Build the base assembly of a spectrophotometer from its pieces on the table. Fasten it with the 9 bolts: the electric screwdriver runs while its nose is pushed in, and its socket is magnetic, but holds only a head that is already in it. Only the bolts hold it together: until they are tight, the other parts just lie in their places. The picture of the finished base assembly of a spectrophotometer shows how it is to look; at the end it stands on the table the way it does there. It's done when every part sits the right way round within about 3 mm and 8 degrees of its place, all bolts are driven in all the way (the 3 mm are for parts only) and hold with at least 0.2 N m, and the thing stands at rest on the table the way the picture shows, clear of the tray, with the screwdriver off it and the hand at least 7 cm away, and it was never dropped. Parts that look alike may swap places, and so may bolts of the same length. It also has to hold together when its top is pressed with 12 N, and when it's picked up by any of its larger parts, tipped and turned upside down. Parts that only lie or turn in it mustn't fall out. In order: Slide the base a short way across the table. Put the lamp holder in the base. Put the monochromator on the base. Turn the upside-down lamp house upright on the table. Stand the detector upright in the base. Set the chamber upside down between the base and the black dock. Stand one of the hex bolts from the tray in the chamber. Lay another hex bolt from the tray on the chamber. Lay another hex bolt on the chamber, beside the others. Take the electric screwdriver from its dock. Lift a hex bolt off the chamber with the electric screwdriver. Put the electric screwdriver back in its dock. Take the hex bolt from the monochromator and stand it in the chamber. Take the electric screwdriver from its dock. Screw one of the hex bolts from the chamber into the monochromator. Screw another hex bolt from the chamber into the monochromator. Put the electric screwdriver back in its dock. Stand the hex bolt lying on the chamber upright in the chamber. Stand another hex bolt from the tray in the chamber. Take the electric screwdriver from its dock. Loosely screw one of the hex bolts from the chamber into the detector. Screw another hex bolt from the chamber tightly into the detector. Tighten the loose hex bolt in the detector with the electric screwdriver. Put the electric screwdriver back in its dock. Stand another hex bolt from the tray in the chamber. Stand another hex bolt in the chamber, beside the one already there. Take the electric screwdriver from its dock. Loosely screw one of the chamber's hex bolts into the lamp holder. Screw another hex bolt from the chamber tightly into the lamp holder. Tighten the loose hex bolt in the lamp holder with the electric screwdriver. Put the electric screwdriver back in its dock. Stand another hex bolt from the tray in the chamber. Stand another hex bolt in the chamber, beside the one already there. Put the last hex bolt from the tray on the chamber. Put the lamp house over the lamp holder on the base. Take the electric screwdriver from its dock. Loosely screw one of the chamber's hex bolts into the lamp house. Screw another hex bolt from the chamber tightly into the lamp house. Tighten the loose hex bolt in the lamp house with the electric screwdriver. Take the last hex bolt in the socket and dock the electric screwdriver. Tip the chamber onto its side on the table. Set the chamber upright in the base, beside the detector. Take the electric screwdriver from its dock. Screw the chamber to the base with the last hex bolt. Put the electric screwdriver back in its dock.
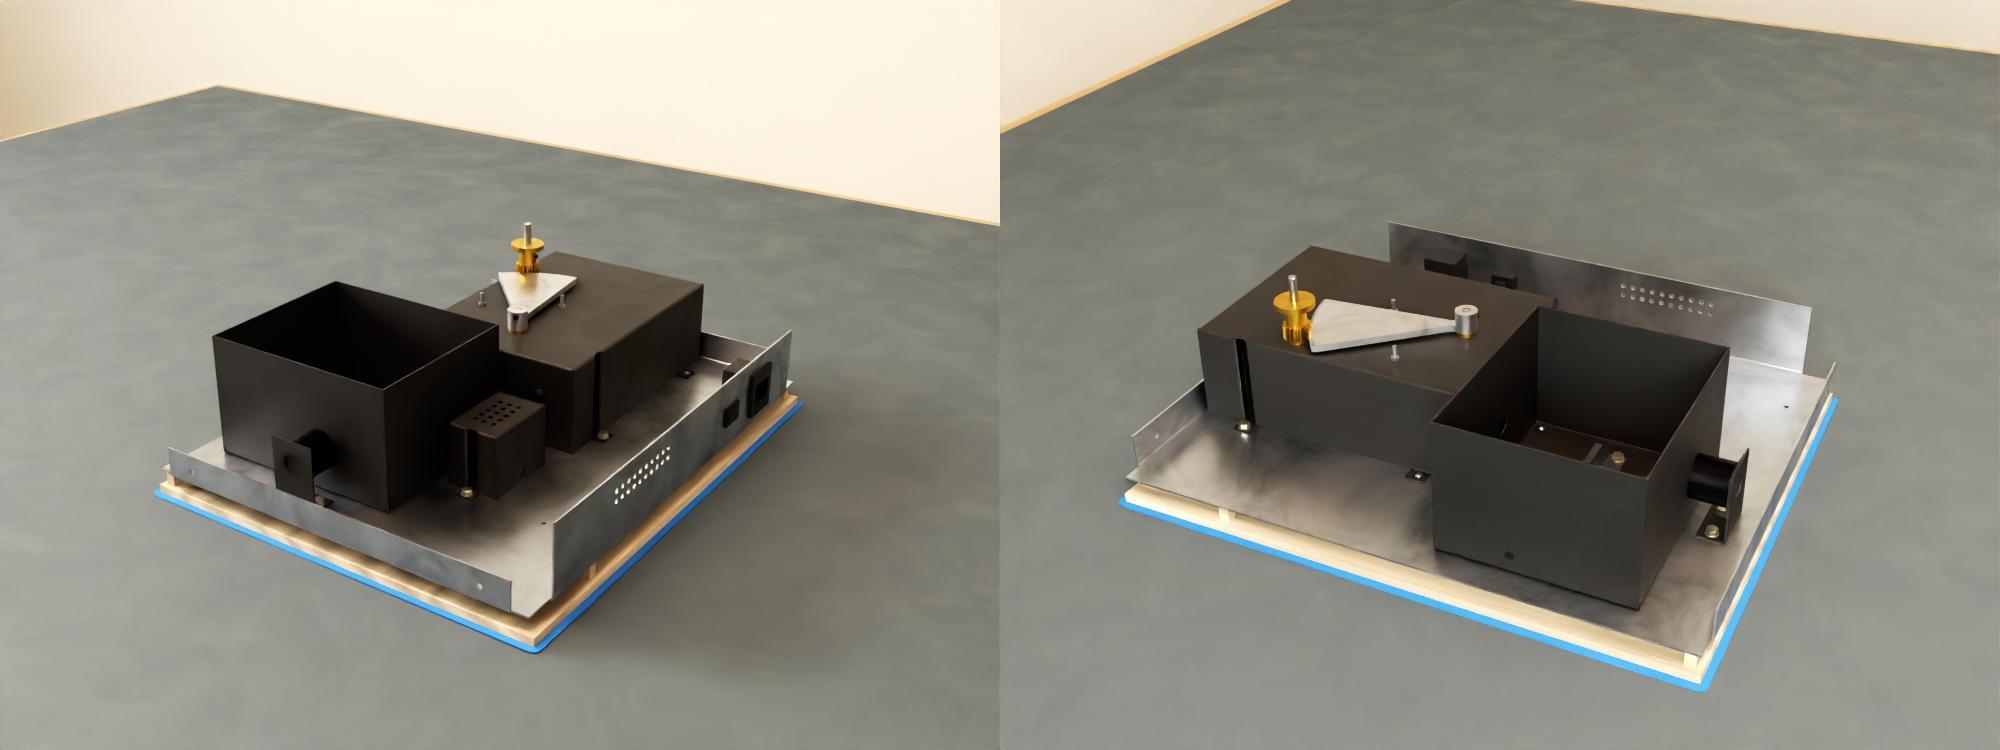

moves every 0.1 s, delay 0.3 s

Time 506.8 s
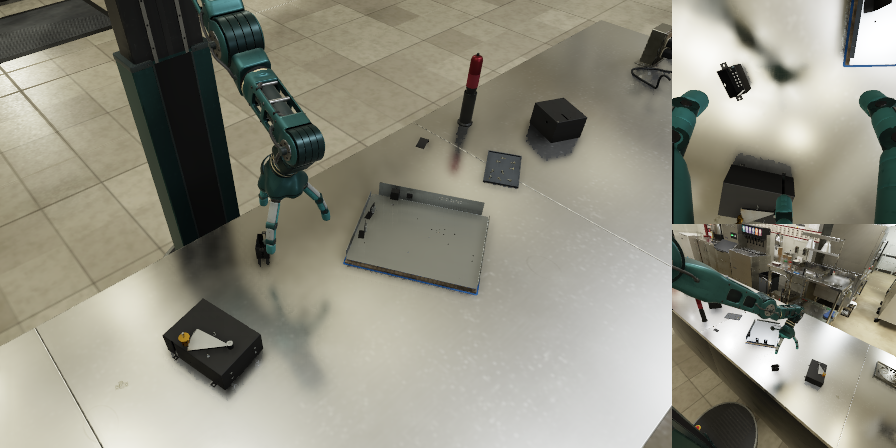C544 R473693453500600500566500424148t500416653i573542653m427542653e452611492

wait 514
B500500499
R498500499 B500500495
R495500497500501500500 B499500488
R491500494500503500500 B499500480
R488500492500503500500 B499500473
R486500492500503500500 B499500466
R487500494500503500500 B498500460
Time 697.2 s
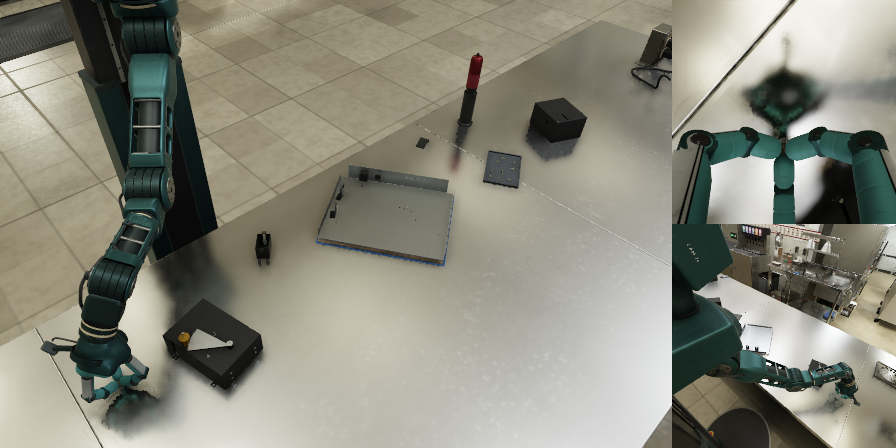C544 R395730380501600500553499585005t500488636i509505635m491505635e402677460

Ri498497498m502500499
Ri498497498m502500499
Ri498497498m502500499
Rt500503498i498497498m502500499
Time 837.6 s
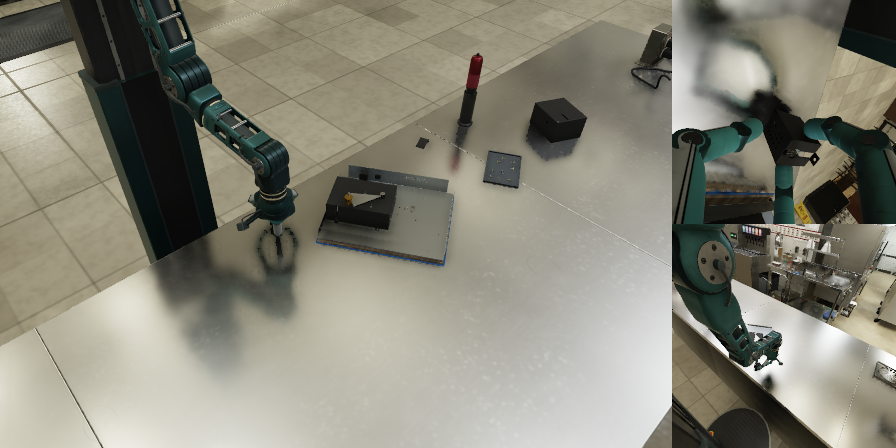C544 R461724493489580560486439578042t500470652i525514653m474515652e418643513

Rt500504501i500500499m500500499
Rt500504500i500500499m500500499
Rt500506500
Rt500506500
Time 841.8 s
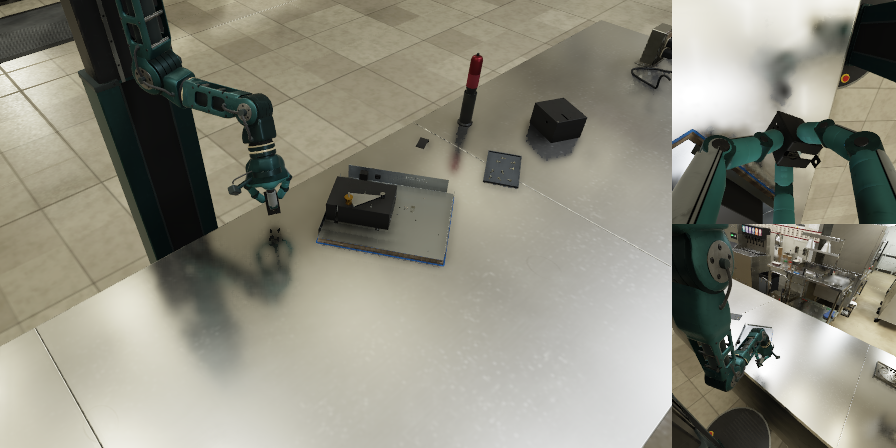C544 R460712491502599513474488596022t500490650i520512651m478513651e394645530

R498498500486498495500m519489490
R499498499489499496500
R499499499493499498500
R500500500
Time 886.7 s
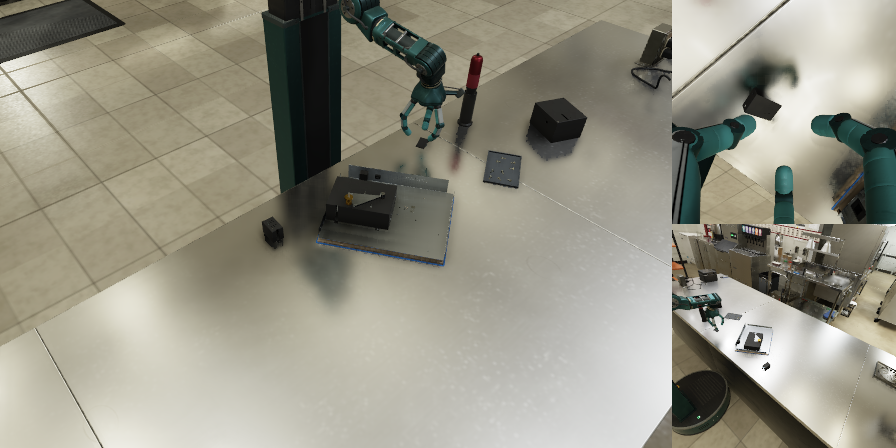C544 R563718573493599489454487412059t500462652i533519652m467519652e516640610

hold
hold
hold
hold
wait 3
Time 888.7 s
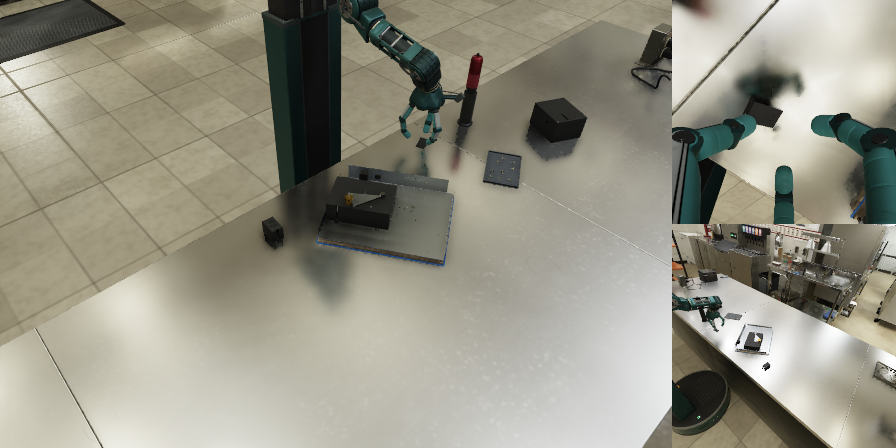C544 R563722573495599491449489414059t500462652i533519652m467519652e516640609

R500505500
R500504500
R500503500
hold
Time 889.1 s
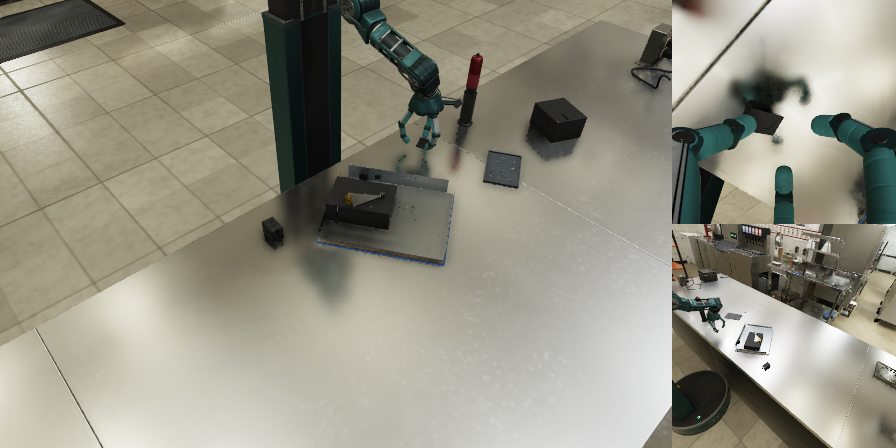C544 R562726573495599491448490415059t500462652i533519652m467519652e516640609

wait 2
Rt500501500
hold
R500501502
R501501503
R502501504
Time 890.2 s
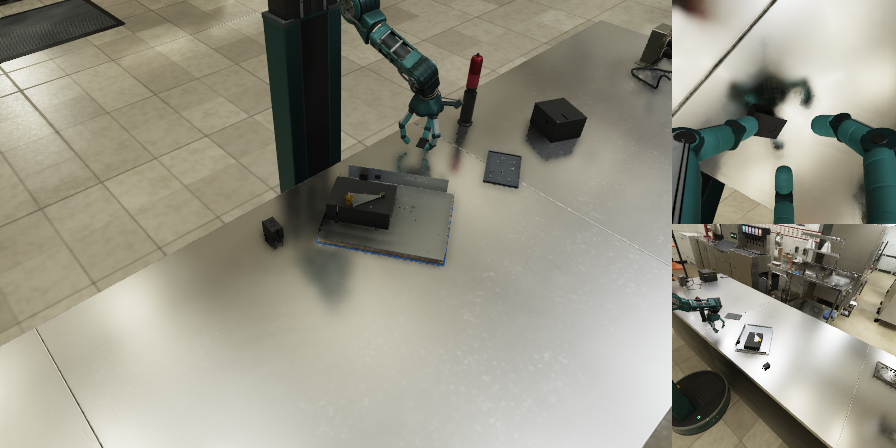C544 R563726574495599491448490415058t500463652i533519652m467519652e516640609

R502502503
R502501503t500500499
R502501503
R502501503
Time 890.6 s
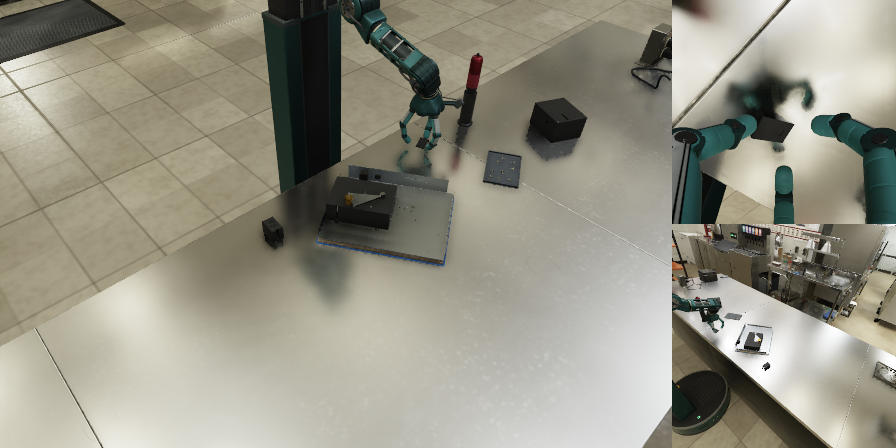C544 R564727575495599491448490415059t500462653i533519652m467519652e517640609

R502502503
R502501504
R502501504
R502501504
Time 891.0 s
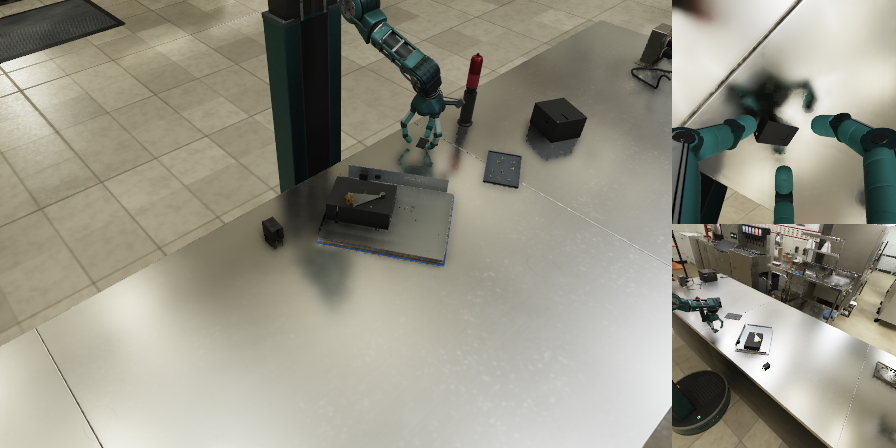C544 R565728577495599491448490415059t500462652i533519652m467519652e517640609

R502501504t500503500i498499500m502499500
R503501506502500499500t500508500i493496500m507496500
R504502508503500498500t500501500i498499500m502499500
R505502508503500498500t500504499i493496498m507496498
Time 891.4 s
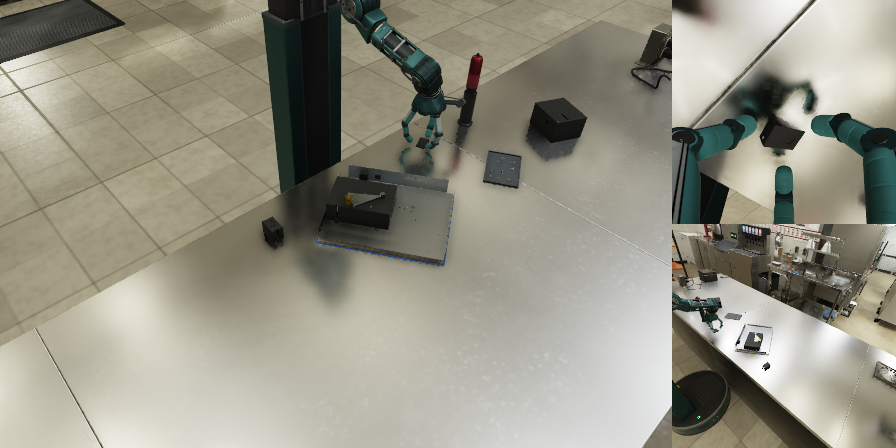C544 R566728578495599491448490415059t500462652i533519652m467519652e517640610

R505500508503500499500t500506499i492495498m508495498
R504496506503500499500t500509498i489494497m510494497
R503492504503500498500t500505499i495497499m505497499
R502490503503500498500t500506498i494496498m506496498
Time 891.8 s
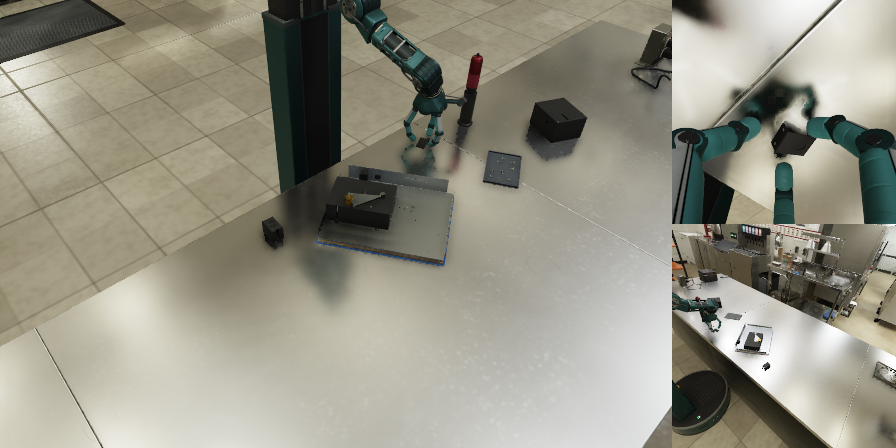C544 R568729582497600494448494415047t500467652i527516651m473516651e517640610

R501491504503500498500t500505499i495497499m506497499
R501495502t500505499i495497499
Rt500504500i496498499m504498499
Rt500504500i496498499m504498499
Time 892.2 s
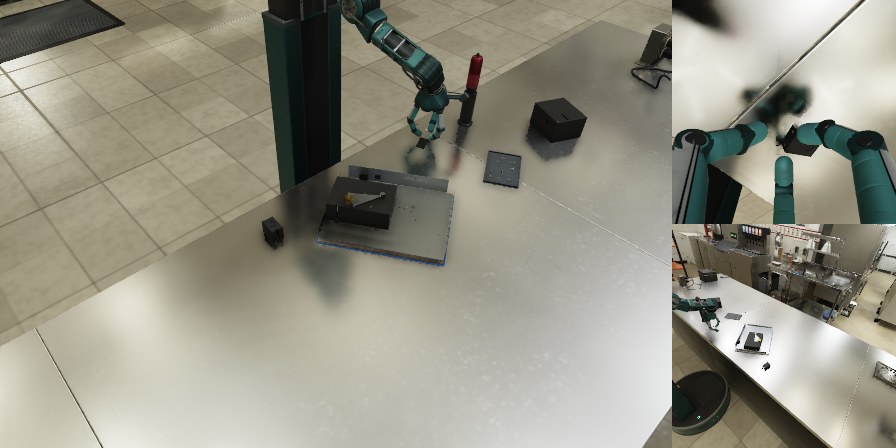C544 R569725584500600499448499415028t500475650i518511649m481511649e516640611

Rt500502500i498499500m502499500
Rt500503500i497498500m503498500
Rt500503500i497498500m503498500
Ri497498499
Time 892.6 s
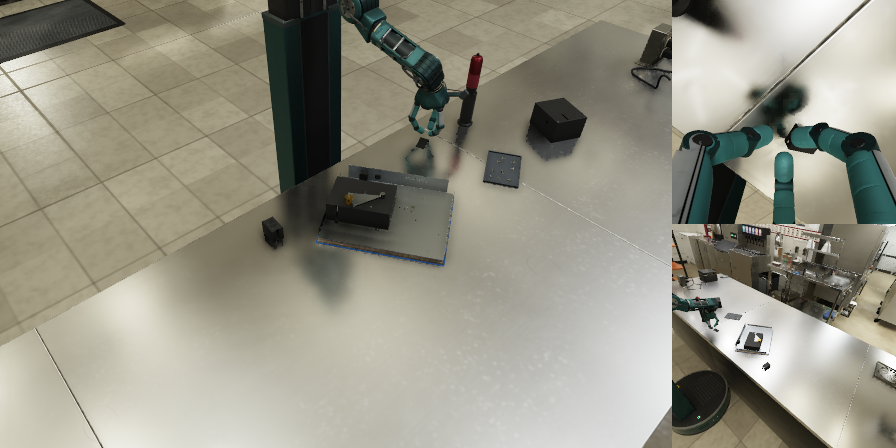C544 R569725584501600500448500415017t500481650i513508648m486508648e516640611

Rt500503499i497498499m503498499
Rt500503499i497498499m503498499
Rt500503500
Ri498499500m502499500
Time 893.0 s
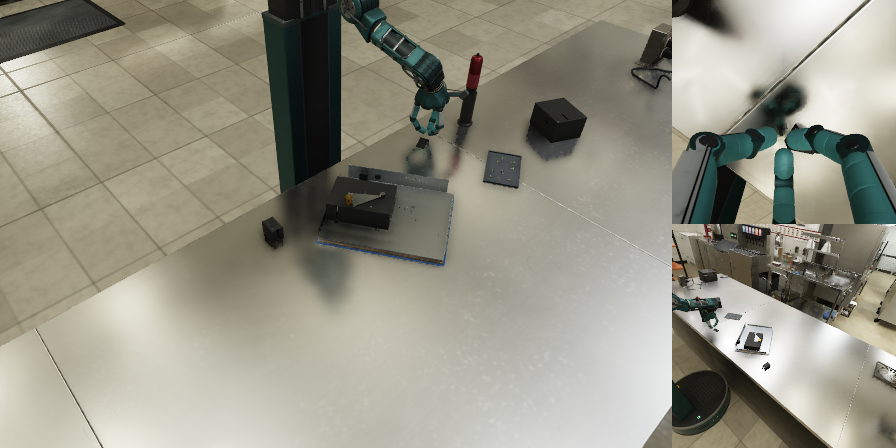C544 R569725584501600500448500415009t500484649i510506648m490506648e516640611

Rt500502500i498499500m502499500
Rt500502500i498499500m502499500
Rt500503500i498499500m502499500
Ri497499499m502499499
Rt500502499i497498499m503498499
Rt500502499i496498499m504498499
hold
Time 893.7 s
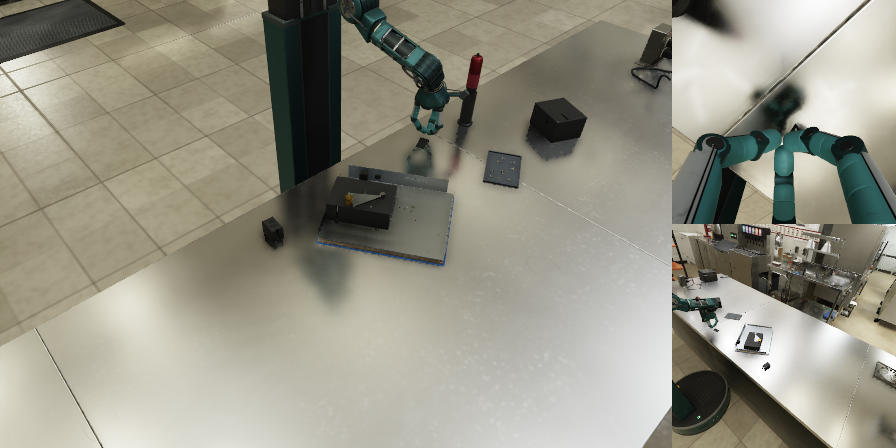C544 R569725584501600500448500415001t500490649i507504648m493504648e516640611

Rt500502500
Ri496498498m504498498
Rt500503499
Rt500503499i495497498m505497498
hold
Rt500503499
hold
Rt500504499m505497497
Ri494497497
Rm506497497
Rt500504498
Ri494496497
hold
Rm506496497
hold
hold
Rt500505498i493496496
hold
hold
Rm507496496
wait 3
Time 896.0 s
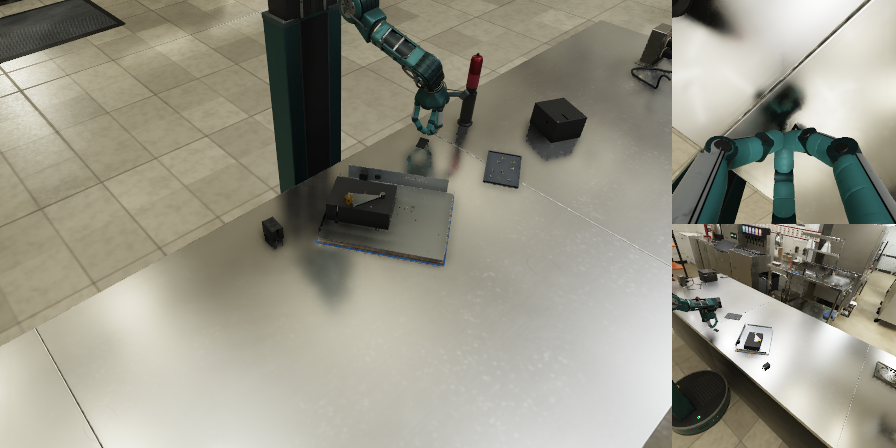C544 R569725584501600500448500415000t500492651i506504650m493504650e516640611

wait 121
R499499499t500504498i494497497m506497497
R497495496499500501500t500494500i504502500m496502500
R494492490498500502500t500495501i504502501m496502501
R490492482496500503500t500488502i512507502m488507502
R487494477495500503500t500485502i515509503m485509503
R488496478495500503500t500481501i518510502m482510502
R491498483496500502500t500482500i517510501m483510501
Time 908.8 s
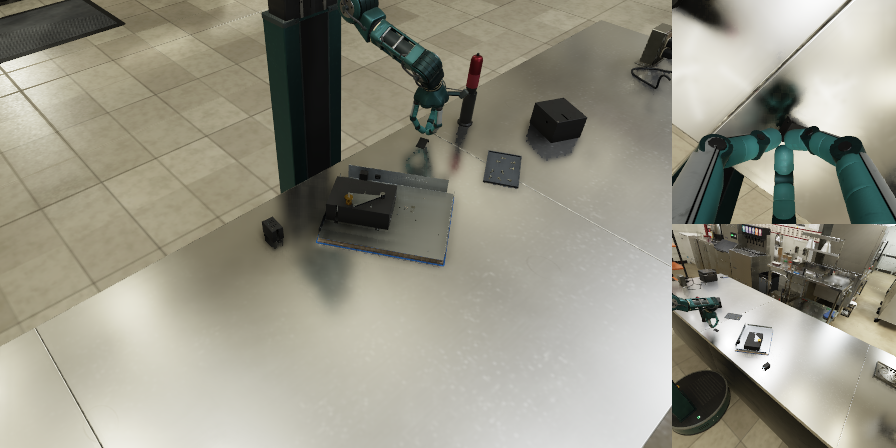C544 R567722580498600497448496415009t500486651i511506651m489506651e515640611

R495499492i512507500m488507500
R498500498499500501500
hold
Rt500499500
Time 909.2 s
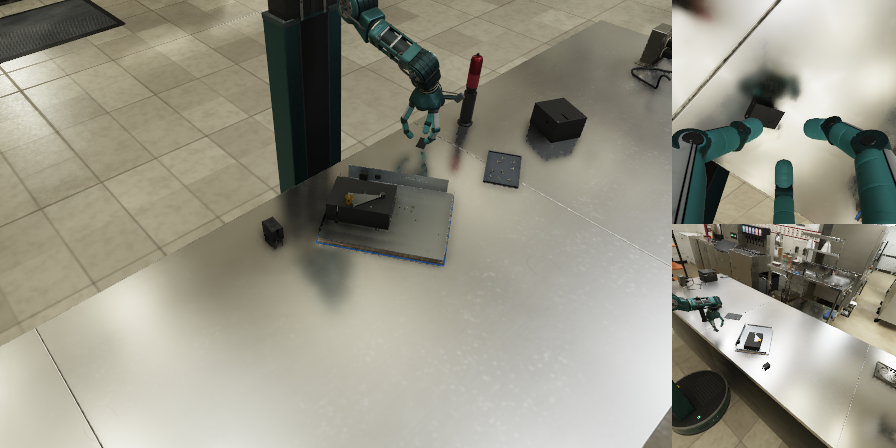C544 R562721573495600491448490415054t500464652i530517653m470518653e515640610

hold
hold
hold
hold
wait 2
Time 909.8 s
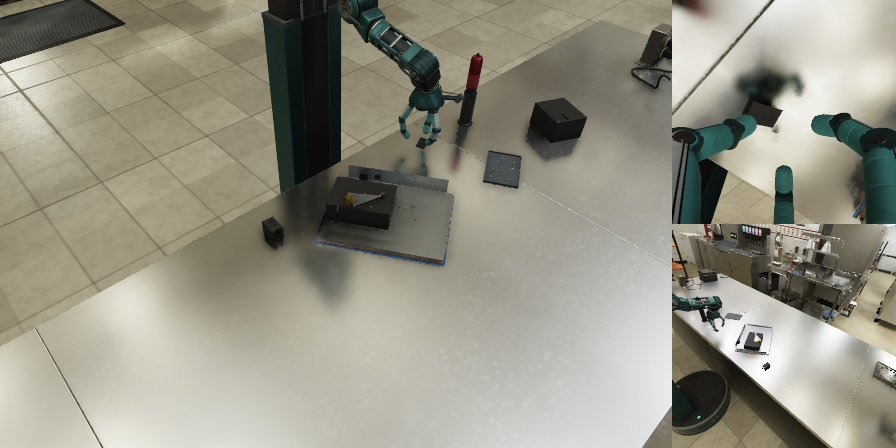C544 R562721573495599491448490415060t500462652i533519653m467519653e515640610

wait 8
R500501500
R500506500
R500509500
R500508500
R500506500
R500505500
R500504500
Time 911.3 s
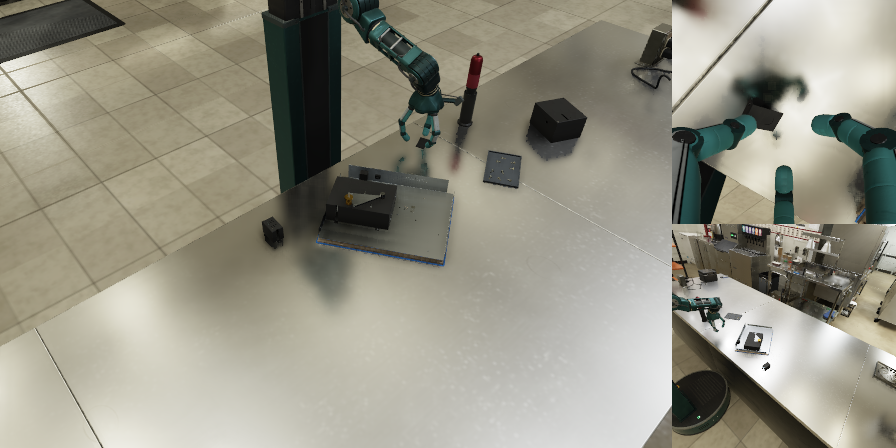C544 R562724573495599491448490415060t500462652i533519653m467519653e516640609

R500503500
R500503500
hold
hold
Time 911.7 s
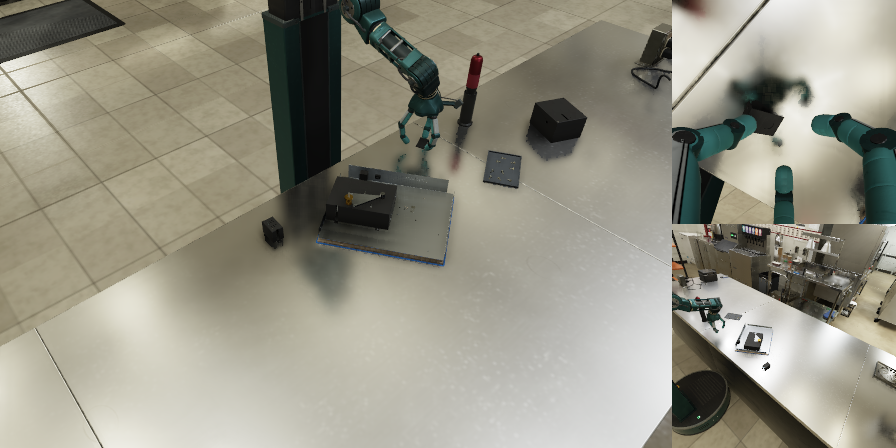C544 R562726573495599491448490415060t500462652i533519653m467519653e517640608

hold
Rt500499501
hold
Rt500498501
R500502502
R501502503
R502502504
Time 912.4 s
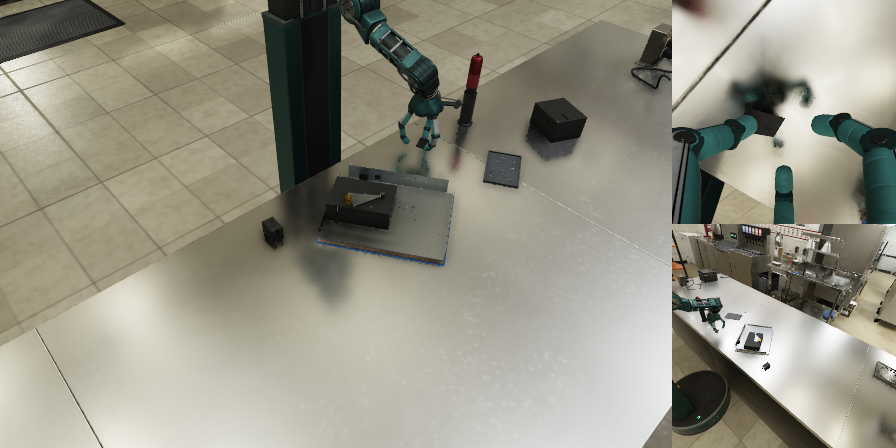C544 R562726573495600492448490415059t500463652i533519653m467519653e517640608

R502501504
R502502504
R502501503
Rt500501500
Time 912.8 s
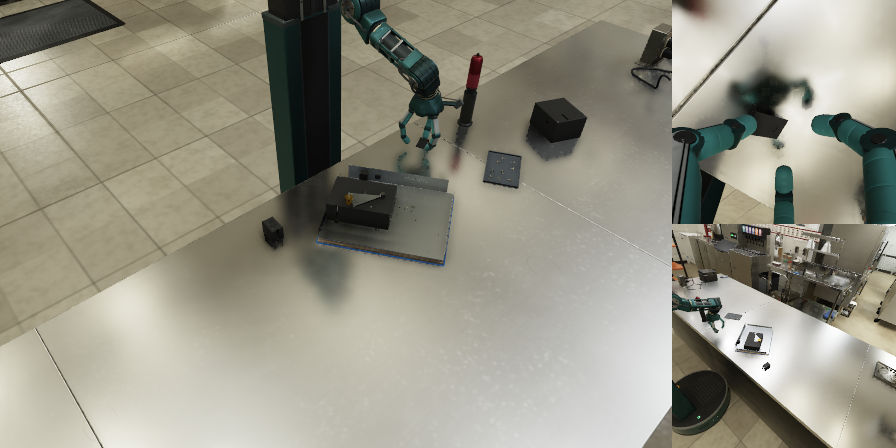C544 R563726574495599491448490415060t500461653i533519653m467519653e517640609

hold
hold
hold
hold
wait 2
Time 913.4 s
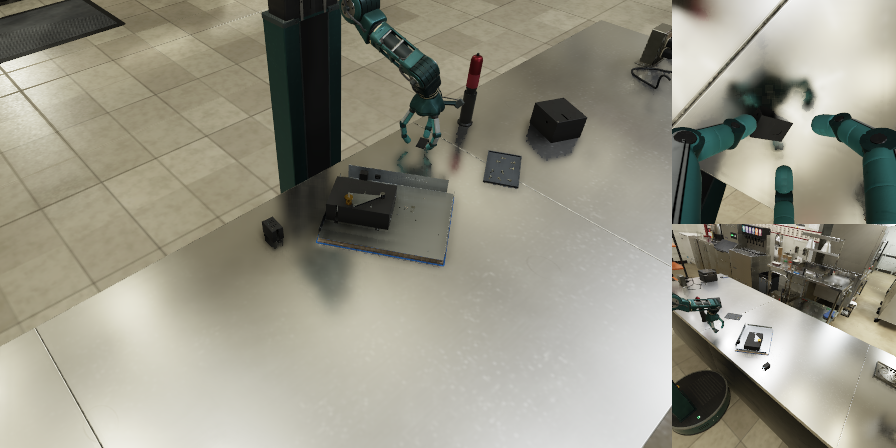C544 R564727575495599491448490415060t500462653i533519653m467519653e517640609

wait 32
R500498500
R500496500
R499495499
R498495498
R497497496
R497499495
R497500494
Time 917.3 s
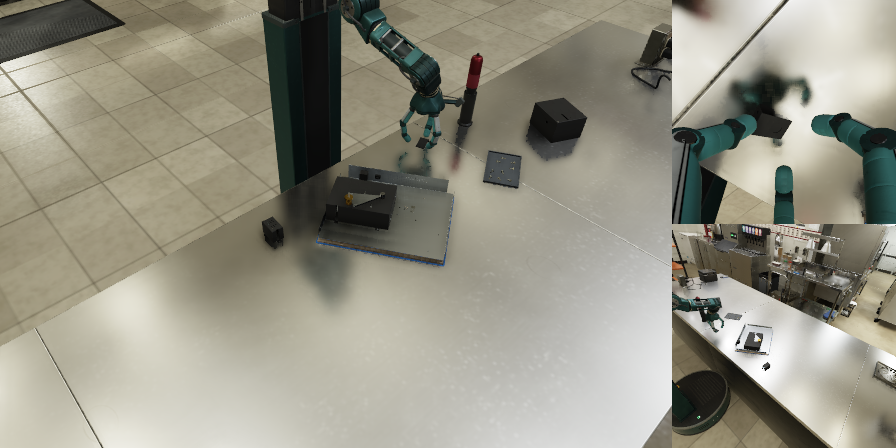C544 R563725575495599491448490415060t500462653i533519653m467519653e516640610

R498501495
R499502498
R500502499
hold
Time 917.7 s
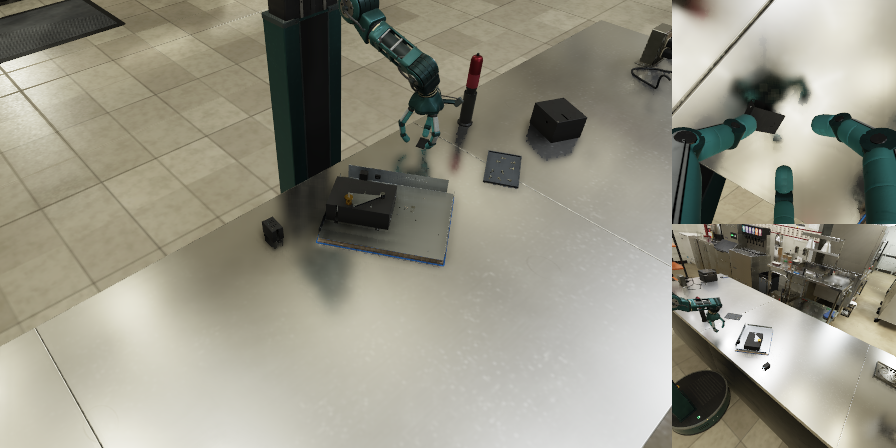C544 R562724573495599491448490415060t500462653i533519653m467519653e516640609

hold
R500500500
hold
hold
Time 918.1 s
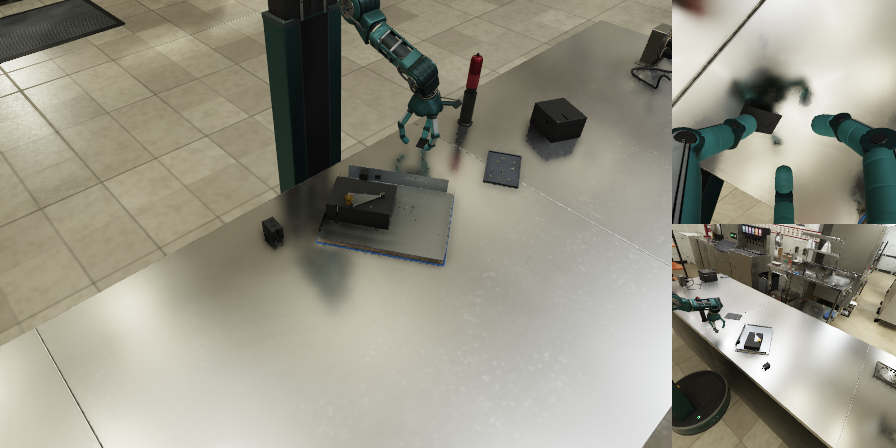C544 R562725572495599491448490415060t500462653i533519653m467519653e516640608

hold
R500501500
R500502500
R500502500
R500502500
hold
Rt500499500
hold
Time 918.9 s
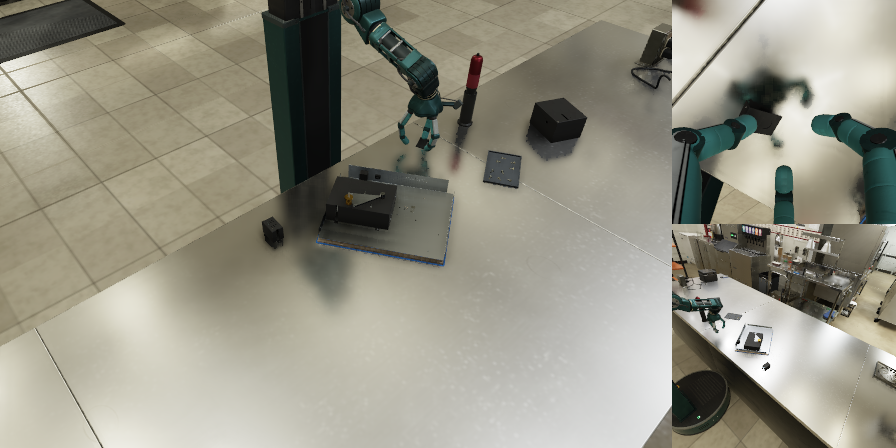C544 R562726572495599491448490415059t500463653i533519653m467519653e517640608

Rt500498500
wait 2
Rt500498500
hold
R500501501
hold
R501500502
R501500502t500497501
R501500502
hold
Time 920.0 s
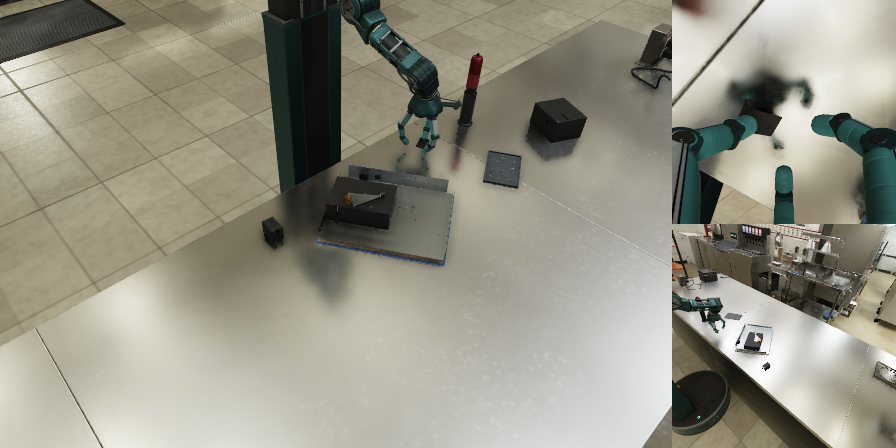C544 R562726572495599491448490415059t500463652i533519653m467519653e517640608

hold
R501500502
Rt500496501
hold
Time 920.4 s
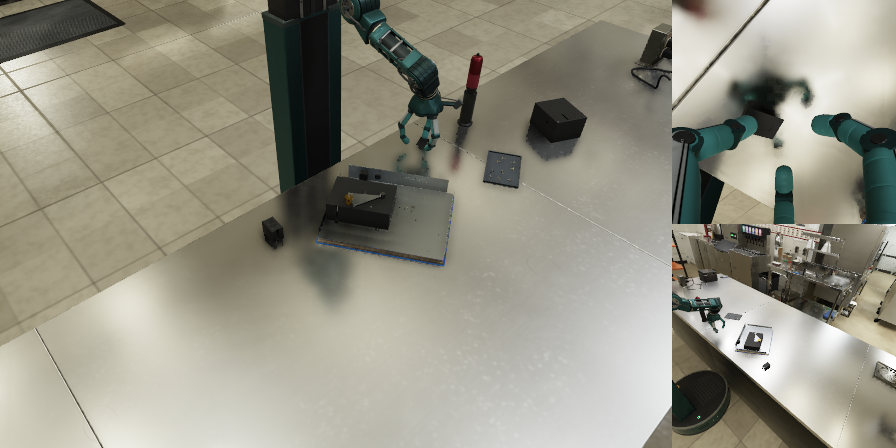C544 R562726573495599491448490415059t500463652i533519653m467519653e517640608

R501501501
hold
Rt500496501
hold
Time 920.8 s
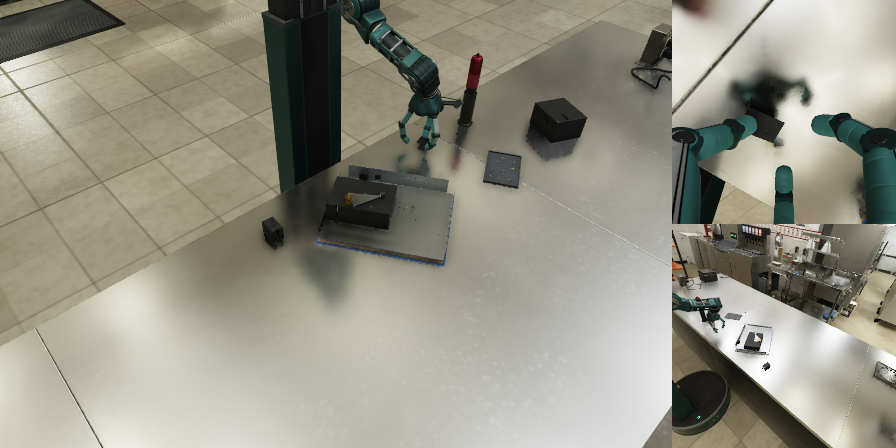C544 R563725573495599491448490415060t500462652i533519653m467519653e516640609

hold
hold
hold
hold
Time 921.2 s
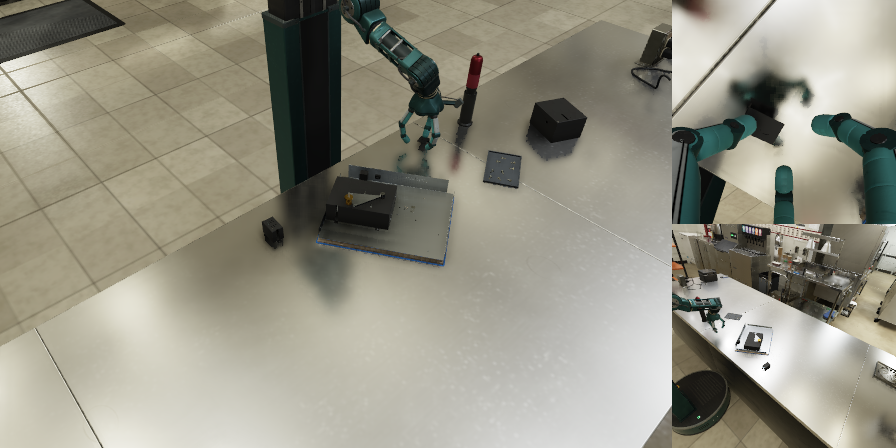C544 R563725573495600491448490415060t500462652i533519653m467519653e516640609

hold
hold
hold
Rt500497502
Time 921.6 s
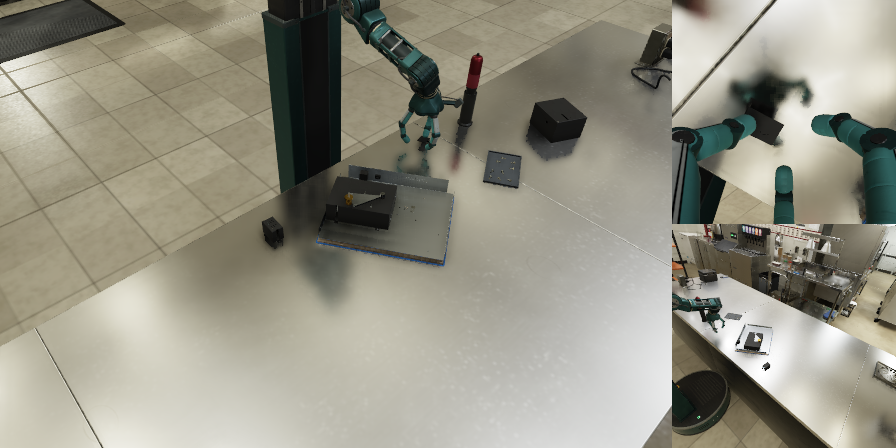C544 R563725573495600492448490415060t500461652i533519653m467519653e516640609

hold
hold
Rt500497501
hold
Rt500497500
